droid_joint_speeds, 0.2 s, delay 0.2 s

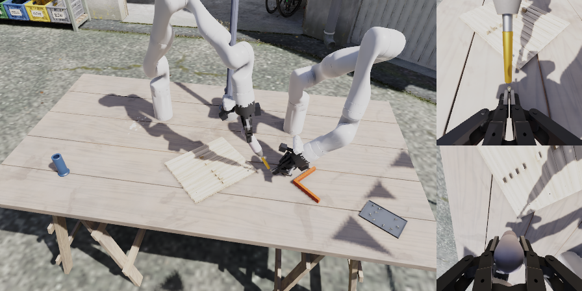R joints 46 31 -10 81 4 57 47, 399 126 226, 9 18 -98, -97 -22 -13, 35. L joints -36 47 -19 122 -44 37 152, 398 257 49, 0 -67 -74, -100 0 0, 2. Camera 1323 159 1017, -72 -12 -68, -16 99 0

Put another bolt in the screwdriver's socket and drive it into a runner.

[0.00, 0.00, 0.00, 0.00, 0.00, 0.00, 0.00, 0.70, 0.03, -0.02, -0.02, 0.01, -0.02, -0.01, -0.03, 1.00]
